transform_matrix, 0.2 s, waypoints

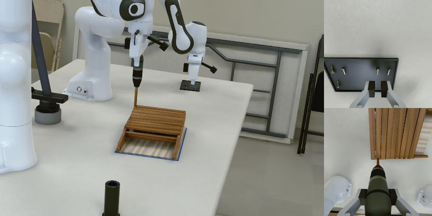R 318 97 259, 0 0 -100, 11 -99 0, 37. L 435 674 40, 0 0 -100, 14 -99 0, 10. Camera 830 -1692 751, -21 92 -34, 97 25 8
right matrix: 0.994 0.113 0.000 0.318 0.113 -0.994 0.005 0.097 0.001 -0.005 -1.000 0.259; gripper: 0.037
left matrix: 0.990 0.142 0.002 0.435 0.142 -0.990 0.003 0.674 0.002 -0.003 -1.000 0.040; gripper: 0.010

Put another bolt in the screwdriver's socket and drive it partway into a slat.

right matrix: 0.994 0.113 0.003 0.318 0.113 -0.994 0.003 0.097 0.003 -0.002 -1.000 0.256; gripper: 0.001
left matrix: 0.990 0.142 0.002 0.436 0.142 -0.990 0.003 0.673 0.002 -0.002 -1.000 0.040
